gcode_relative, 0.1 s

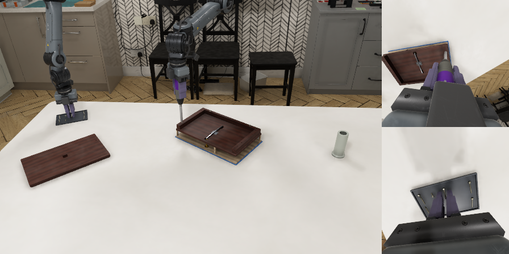R -30 -494 15, 0 -1 -100, 1 100 -1, 12. L 276 5 205, 0 0 -100, -95 -30 0, 35. Base. Camera 1465 -169 812, -83 15 -54, 20 98 -5

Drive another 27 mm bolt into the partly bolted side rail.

T2 G91 G1 X0.0 Y0.0 Z0.0 A0.0 B0.0 C0.0 S25.0
